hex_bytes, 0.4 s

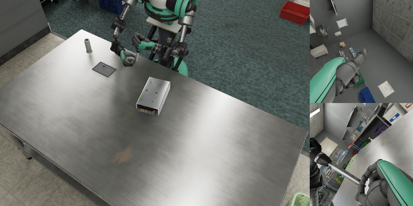R -118 1157 1297, 96 -1 -29, -28 7 -96, 0, tips 18 40 107, 20 51 103, 7 45 63, -10 43 56, -22 42 51. L -119 934 1290, -60 -42 68, 69 15 71, 0, tips 67 -94 80, 22 -41 74, 5 -39 74, -11 -37 71, -27 -39 71. Base. Camera 1349, 0 77 63, 100 1 0

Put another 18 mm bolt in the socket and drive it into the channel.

7EF8077EF80D8077E3FFF8038217DF7F37F98198008008008008008008008008008147FD7F98027CA808FFF8008008007FA80C7F57FF8037F3800800800800800800800800800
